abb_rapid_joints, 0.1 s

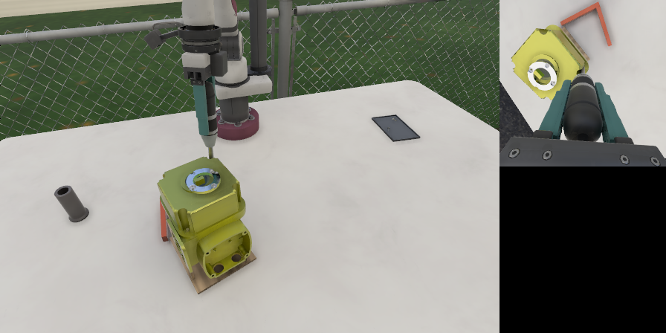R joints 14 13 96 -24 75 -99, 385 -111 268, 10 -7 -99, -90 43 -12, 35. Camera 866 -125 561, -74 15 -65, 22 97 -4
MoveAbsJ [14.4,13.4,96.3,-24.2,75.1,-99.2], vmax, fine, tool0;
g_MoveTo 35.0;

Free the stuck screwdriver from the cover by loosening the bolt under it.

MoveAbsJ [14.4,13.7,96.1,-24.3,75.2,-99.2], vmax, fine, tool0;
g_MoveTo 26.1;
